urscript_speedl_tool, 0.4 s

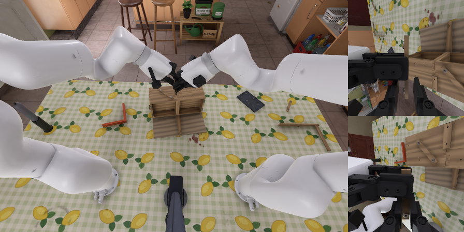R 23 493 482, -71 70 3, 71 71 3, 12. L -4 495 522, 71 71 -2, -71 71 3, 26. Camera 796, 0 83 55, 100 0 0

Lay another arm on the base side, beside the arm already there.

speedl(in_tool([0.009, 0.011, 0.024, -0.06, 0.00, -0.07]), a=5) # right
rq_move(236) # right
speedl(in_tool([-0.001, 0.010, -0.035, 0.00, 0.00, 0.06]), a=5) # left
rq_move(182) # left
